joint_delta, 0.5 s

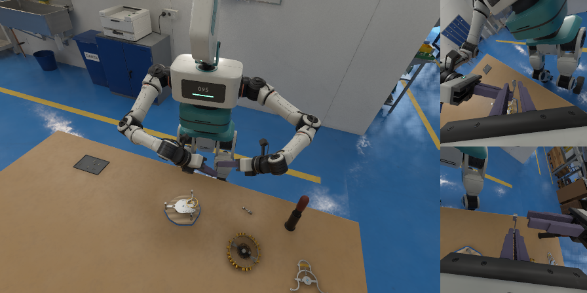R joints 66 12 -60 78 -81 82 -106, 436 106 179, -30 64 -70, 37 76 54, 4. L joints 77 54 -78 88 -41 86 -118, 409 144 222, -38 -75 -55, -62 64 -45, 25. Torso joints 335. Base. Camera 1089 166 954, -73 -5 -68, -13 99 7

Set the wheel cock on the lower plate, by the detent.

R500500500500500500500501 L474507500551485444493500 B500500500
